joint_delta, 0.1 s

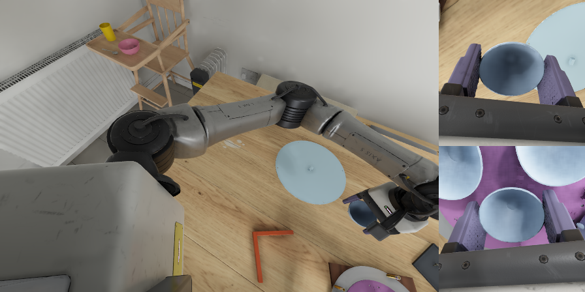R joints 69 32 -82 89 62 -85 88, 583 -165 42, 15 -8 -99, -50 -86 -1, 66. L joints 78 26 -76 89 -91 102 78, 539 100 168, -17 -3 -98, -26 97 1, 66. Torso joints 503. Base. Camera 166 66 635, 4 49 -87, 100 -8 0

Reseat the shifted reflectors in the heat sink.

R498502498503497502501514 L500500500501500500501489 B500500500
